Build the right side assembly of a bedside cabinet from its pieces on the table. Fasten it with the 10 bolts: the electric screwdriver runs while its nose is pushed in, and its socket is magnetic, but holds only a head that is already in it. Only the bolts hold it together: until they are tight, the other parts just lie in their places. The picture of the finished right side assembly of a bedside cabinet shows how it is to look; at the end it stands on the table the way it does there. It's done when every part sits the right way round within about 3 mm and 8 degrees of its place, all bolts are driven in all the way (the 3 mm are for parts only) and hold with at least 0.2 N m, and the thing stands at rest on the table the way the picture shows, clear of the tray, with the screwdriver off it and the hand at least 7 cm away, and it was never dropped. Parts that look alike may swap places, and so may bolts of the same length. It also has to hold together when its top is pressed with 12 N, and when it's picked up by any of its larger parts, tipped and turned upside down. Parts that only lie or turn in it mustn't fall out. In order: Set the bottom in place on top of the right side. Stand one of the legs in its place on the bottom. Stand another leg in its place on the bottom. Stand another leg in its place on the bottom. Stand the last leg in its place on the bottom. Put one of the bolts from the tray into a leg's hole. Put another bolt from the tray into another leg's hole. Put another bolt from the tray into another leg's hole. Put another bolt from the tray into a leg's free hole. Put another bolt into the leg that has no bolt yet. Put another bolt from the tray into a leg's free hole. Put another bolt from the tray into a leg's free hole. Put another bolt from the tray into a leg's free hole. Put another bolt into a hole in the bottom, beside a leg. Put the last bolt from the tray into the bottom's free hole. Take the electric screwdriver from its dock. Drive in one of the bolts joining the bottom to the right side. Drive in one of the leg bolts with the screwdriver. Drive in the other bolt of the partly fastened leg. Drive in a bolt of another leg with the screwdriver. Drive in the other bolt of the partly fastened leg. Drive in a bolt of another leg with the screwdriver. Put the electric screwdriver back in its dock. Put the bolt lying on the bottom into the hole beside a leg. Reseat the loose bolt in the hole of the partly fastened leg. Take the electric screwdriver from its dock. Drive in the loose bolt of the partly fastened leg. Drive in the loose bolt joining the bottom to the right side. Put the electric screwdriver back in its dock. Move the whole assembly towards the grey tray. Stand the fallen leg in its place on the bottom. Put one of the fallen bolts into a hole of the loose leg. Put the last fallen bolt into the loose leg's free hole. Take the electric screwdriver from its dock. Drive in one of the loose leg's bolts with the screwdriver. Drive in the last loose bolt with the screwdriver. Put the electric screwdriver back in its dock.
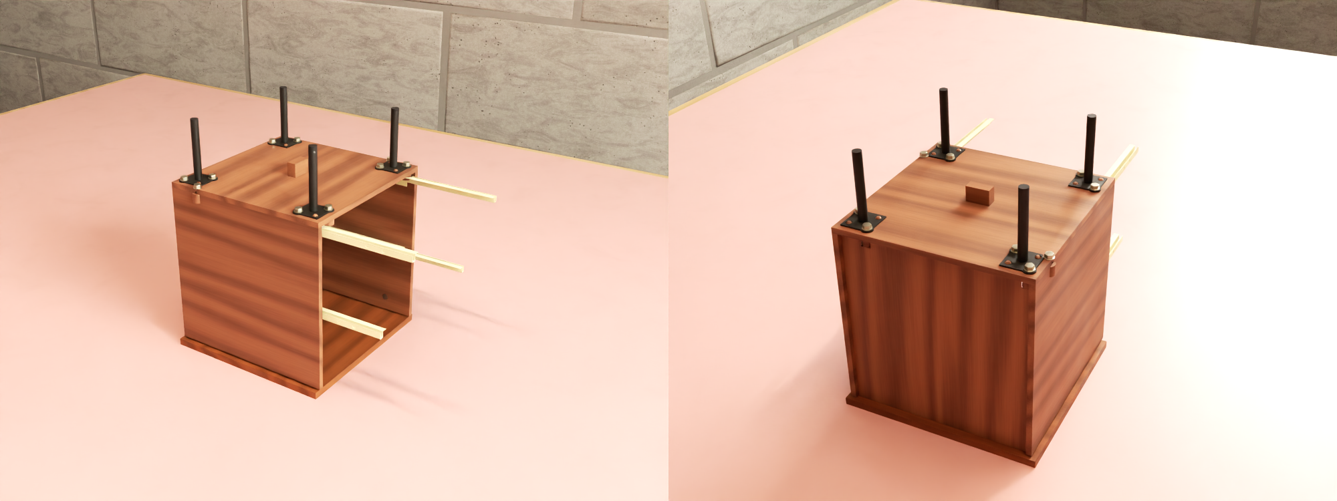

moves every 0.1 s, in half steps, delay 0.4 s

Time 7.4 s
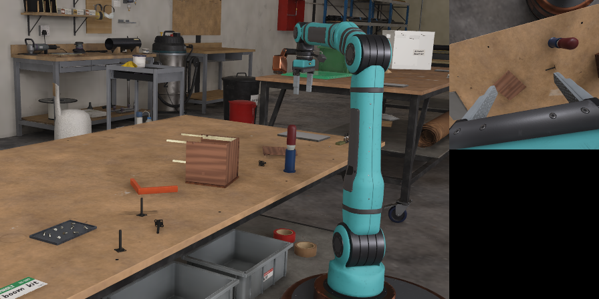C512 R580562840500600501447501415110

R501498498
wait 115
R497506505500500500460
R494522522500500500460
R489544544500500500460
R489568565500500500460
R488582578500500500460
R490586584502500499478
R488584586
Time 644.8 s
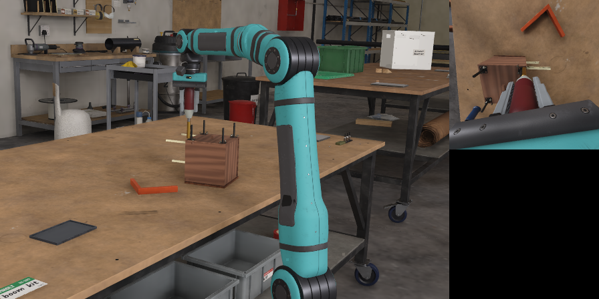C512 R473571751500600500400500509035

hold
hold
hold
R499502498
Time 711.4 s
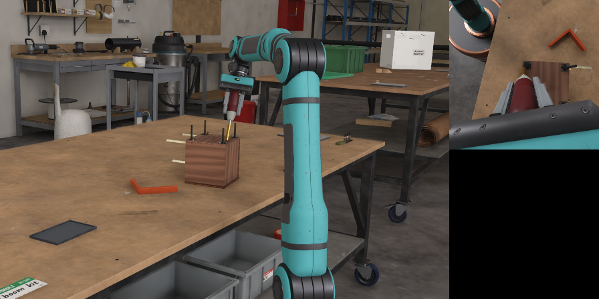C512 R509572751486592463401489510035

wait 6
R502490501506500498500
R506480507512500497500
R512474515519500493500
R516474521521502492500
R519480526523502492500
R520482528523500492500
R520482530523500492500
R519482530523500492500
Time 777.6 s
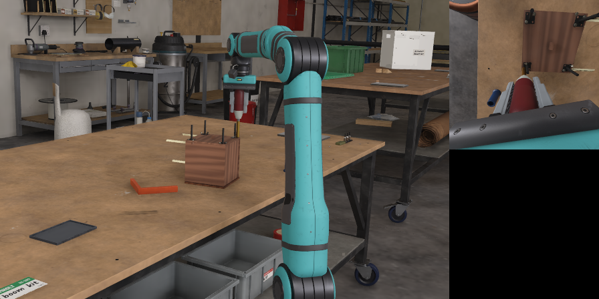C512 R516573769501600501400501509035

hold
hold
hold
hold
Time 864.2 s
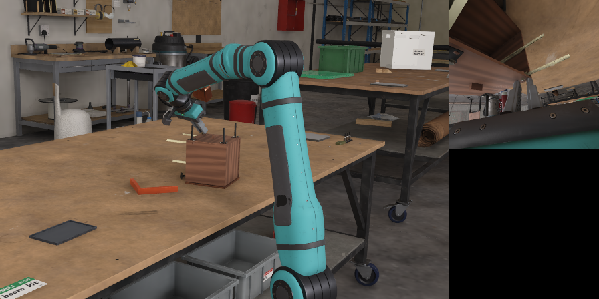C512 R485593779549573548431499572012

hold
hold
hold
hold
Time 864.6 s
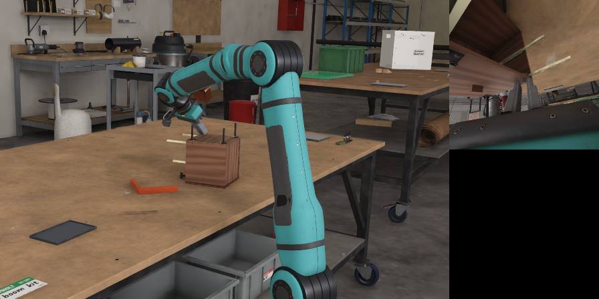C512 R485593779549573548431499572012

hold
R499498498
hold
hold
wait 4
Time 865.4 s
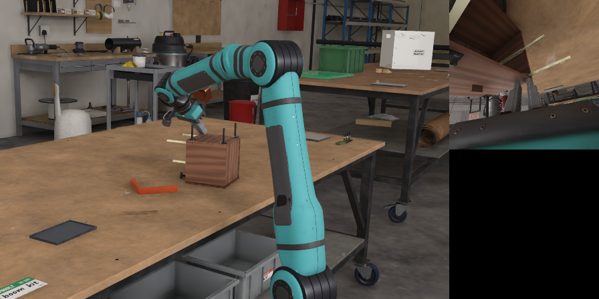C512 R485593779549573548431499572012

hold
hold
hold
hold
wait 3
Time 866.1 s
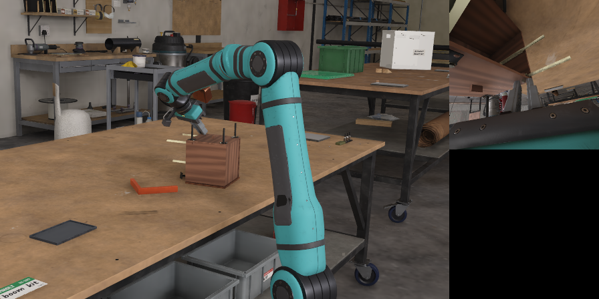C512 R485593779549573548431499572012

hold
hold
hold
hold
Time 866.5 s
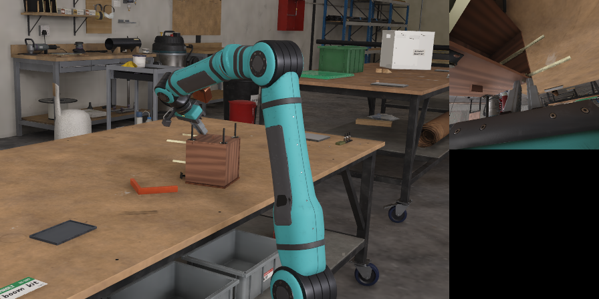C512 R485593779549573548431499572012

hold
R500498500
hold
hold
hold
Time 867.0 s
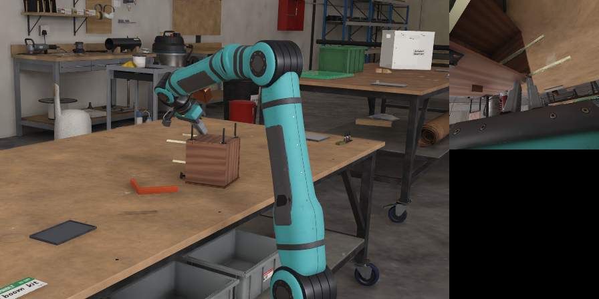C512 R485593779549573548431499572012

hold
hold
hold
R501498498500500500488
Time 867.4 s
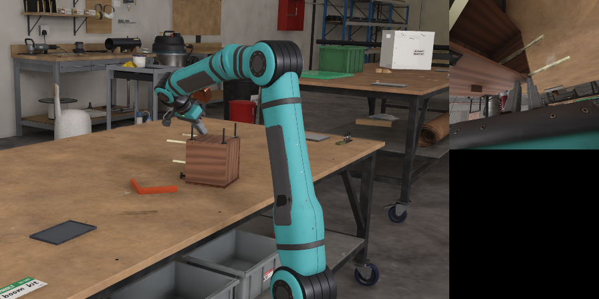C512 R485593779549573548431499572012

hold
hold
hold
hold
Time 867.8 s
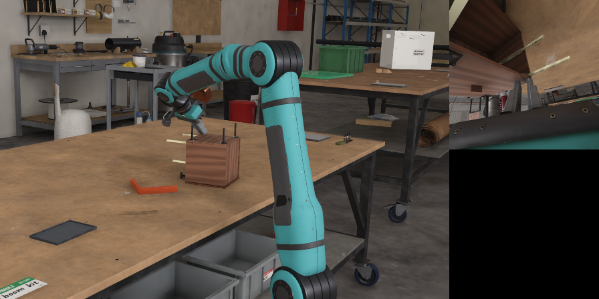C512 R485593779549573548431499572012

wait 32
R501494498
R499476496491500506500
R503456495483500515500
R513444494467498523500
R530448496454494529500
R543464497445488534500
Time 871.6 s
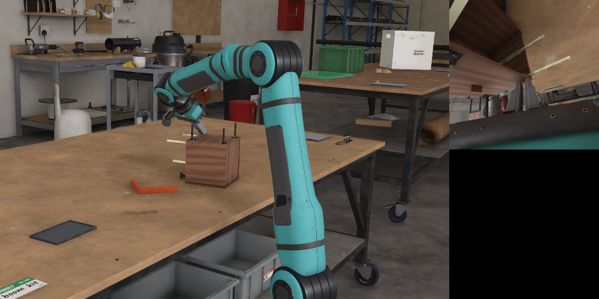C512 R485593779549573548431500572006

R551480498441486535500
R556490499441484535500
R556494499443482534500
R556494499443482536500
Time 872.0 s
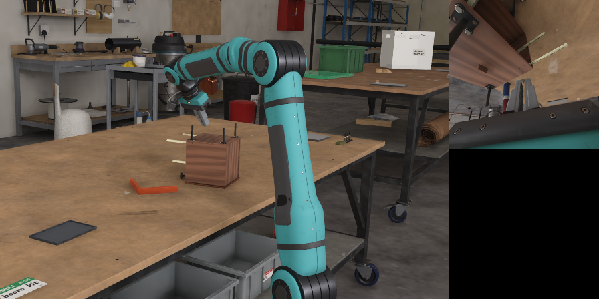C512 R488585778537587532429505570006

R555492497443482536500
R553488498444484538500
R553488498446482539500
R553488496447484541500
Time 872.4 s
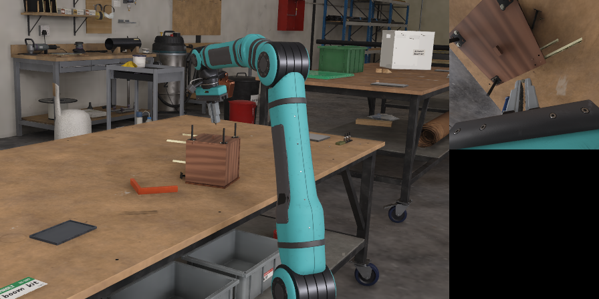C512 R497584779516599502421511560006

R552494494451484540500
R542514487458488534500
R527536476468492527500
R511550470481496515500
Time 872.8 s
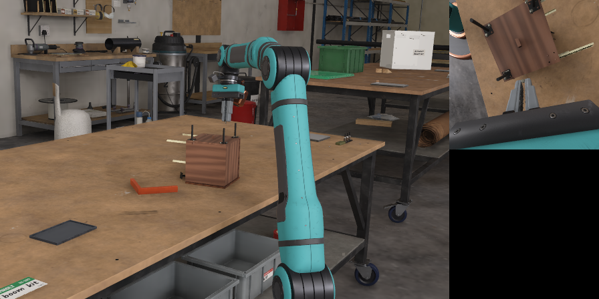C512 R506583779494596471412509547006

R501546473
R497530482
hold
hold
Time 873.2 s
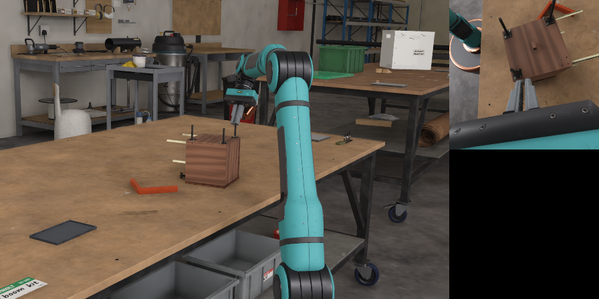C512 R513586776478583449408501540006

R501498498500500500500
hold
hold
hold
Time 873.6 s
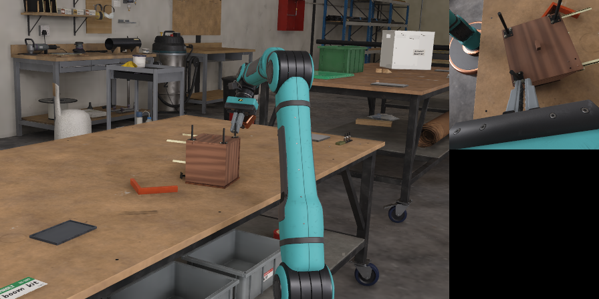C512 R512591774477582447408500539006

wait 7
R499498498
R499502496
R499504496499498502500
R499506498
R500504500
R501504498
R501504498
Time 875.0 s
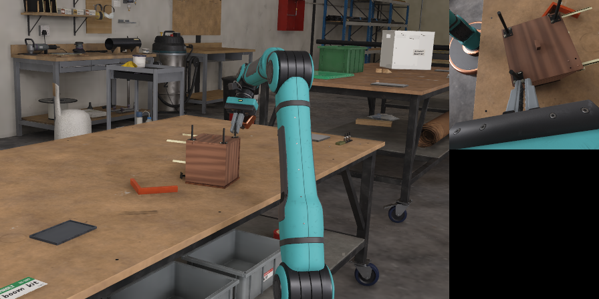C512 R512592774477582447408500539006

R501504498
R501504498
R499504498
R499506498
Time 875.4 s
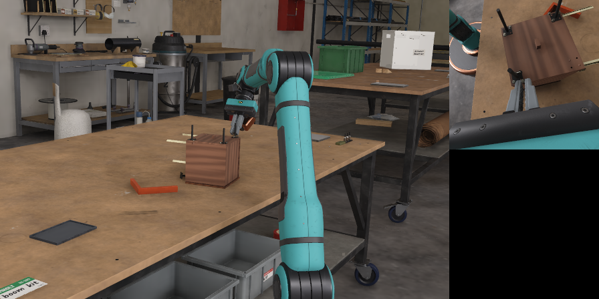C512 R512593774477581446408500538006

R499506498
R499506496
R499504496
R501496498
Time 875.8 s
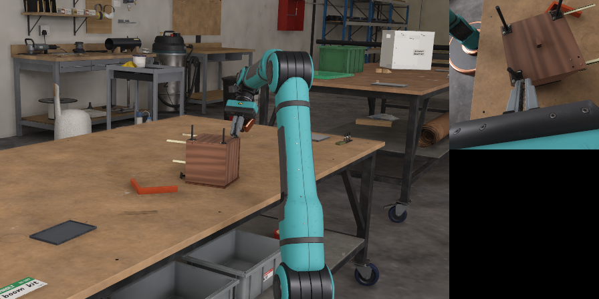C512 R512594774477581446408500538006

hold
hold
hold
hold
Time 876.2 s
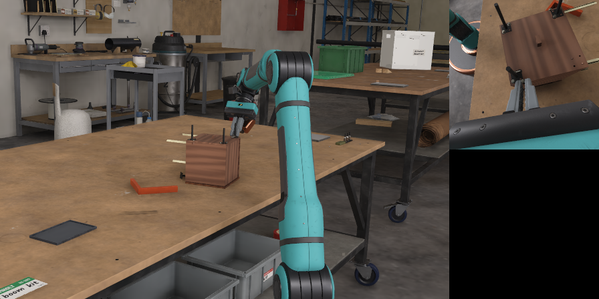C512 R512595774477581446408500538006

R499498496
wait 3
R497498497
R498498494
hold
R500498494
R503500495
R501500498
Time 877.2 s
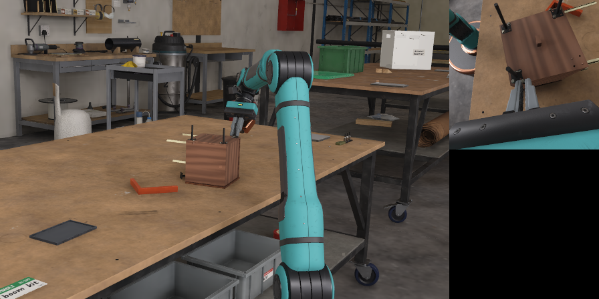C512 R512595774477581446408500538006

hold
R499500498
hold
R499500496
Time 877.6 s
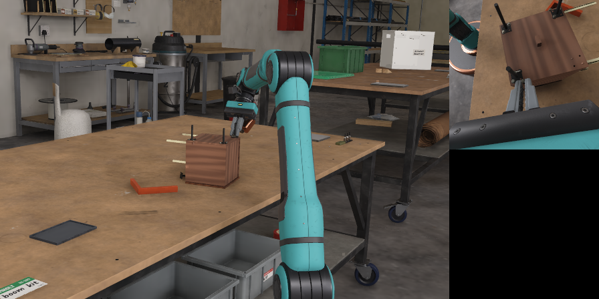C512 R512595774477581446408499538006

hold
R501500496
R501498498
hold
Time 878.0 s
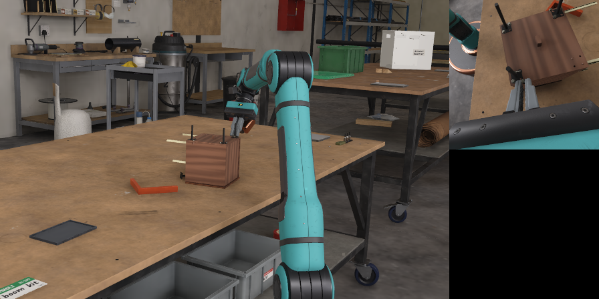C512 R512595774477581446408500538006

hold
hold
R501496498500500500514
R501496498500500500503
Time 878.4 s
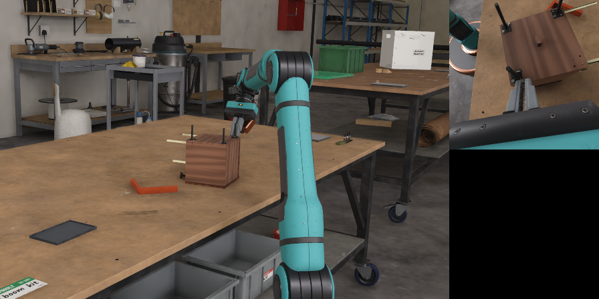C512 R512595774477581446408499538006

R502494499
R504482505
R505470511
R504464515
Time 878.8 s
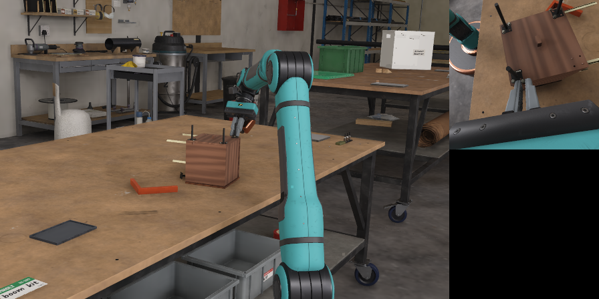C512 R512595774477581446408499538018

R504468514
R502478508
hold
hold
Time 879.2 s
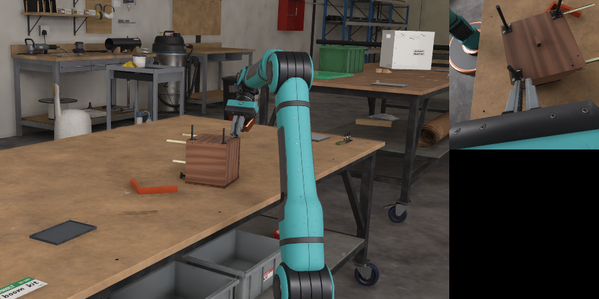C512 R513593775477581446408500538009

hold
hold
hold
hold
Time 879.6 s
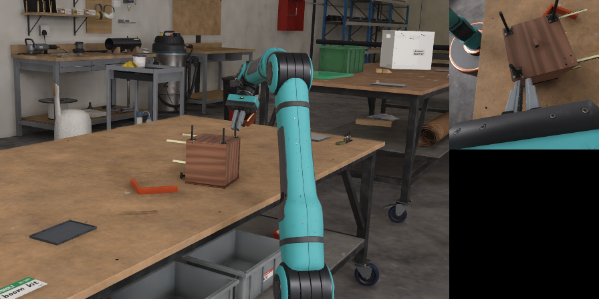C512 R513589777477581446408500538009

hold
hold
hold
hold
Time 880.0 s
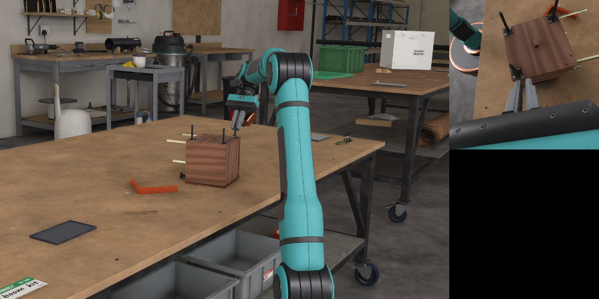C512 R513589777477581446408500538009

hold
hold
hold
hold
